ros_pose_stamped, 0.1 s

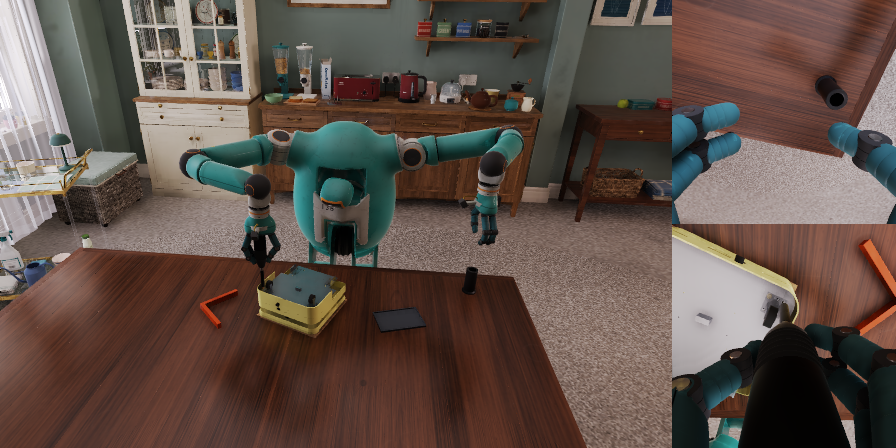R 426 -216 214, -1 -2 -100, 9 -100 2, 21, tips 0 -19 146, 12 22 146, -12 16 146. L 329 440 272, 0 0 -100, -98 -18 0, 60, tips 0 39 138, 12 -38 138, -12 -38 138. Base. Camera 1551 108 922, -89 -8 -46, -9 100 1
right_pose: {position: {x: 0.4265, y: -0.2164, z: 0.2144}, orientation: {x: 0.999, y: 0.043, z: -0.007, w: 0.012}}
right_gripper: {position: 0.0212}
right_thumb: {thumb_x: 0.0000, thumb_y: -0.0193, thumb_z: 0.1455}
right_index: {index_x: 0.0115, index_y: 0.0219, index_z: 0.1462}
right_middle: {middle_x: -0.0115, middle_y: 0.0162, middle_z: 0.1464}
left_pose: {position: {x: 0.3285, y: 0.4405, z: 0.2723}, orientation: {x: 0.767, y: -0.642, z: 0.000, w: 0.002}}
left_gripper: {position: 0.0596}
left_thumb: {thumb_x: 0.0000, thumb_y: 0.0392, thumb_z: 0.1377}
left_index: {index_x: 0.0115, index_y: -0.0375, index_z: 0.1385}
left_middle: {middle_x: -0.0115, middle_y: -0.0375, middle_z: 0.1383}
base: {forward: 0.0000, left: 0.0000, turn_left: 0.000}

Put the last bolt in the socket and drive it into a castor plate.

right_pose: {position: {x: 0.4259, y: -0.2153, z: 0.2062}, orientation: {x: 0.999, y: 0.043, z: -0.006, w: 0.011}}
right_gripper: {position: 0.0065}
right_thumb: {thumb_x: 0.0000, thumb_y: 0.0107, thumb_z: 0.1296}
right_index: {index_x: 0.0115, index_y: -0.0077, index_z: 0.1314}
right_middle: {middle_x: -0.0115, middle_y: -0.0018, middle_z: 0.1384}
left_pose: {position: {x: 0.3284, y: 0.4406, z: 0.2723}, orientation: {x: 0.767, y: -0.642, z: 0.000, w: 0.002}}
left_thumb: {thumb_x: 0.0000, thumb_y: 0.0385, thumb_z: 0.1369}
left_index: {index_x: 0.0115, index_y: -0.0378, index_z: 0.1385}
left_middle: {middle_x: -0.0115, middle_y: -0.0378, middle_z: 0.1383}
base: {forward: -0.0001, left: 0.0001, turn_left: 0.000}
